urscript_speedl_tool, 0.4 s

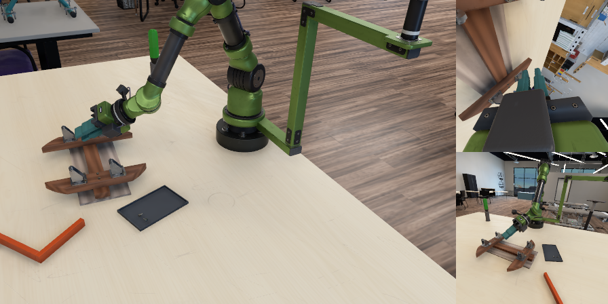R -369 561 956, -85 52 8, -48 -71 -52, 13. Camera 674, 2 54 84, 100 -3 0

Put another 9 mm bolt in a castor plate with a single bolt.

speedl(in_tool([0.106, 0.023, -0.055, 0.42, 0.39, 1.33]), a=5)
rq_move(220)
